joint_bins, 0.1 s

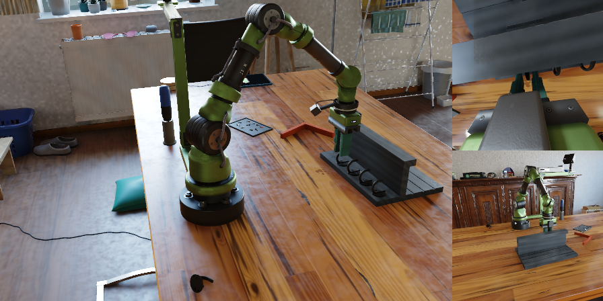R joints -23 31 -12 102 -7 57 -13, 412 102 825, -1 0 -100, 8 -100 0, 20. Camera -171 -1057 1447, 18 88 -44, 97 -22 -4

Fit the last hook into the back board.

128 121 126 132 126 132 129 68
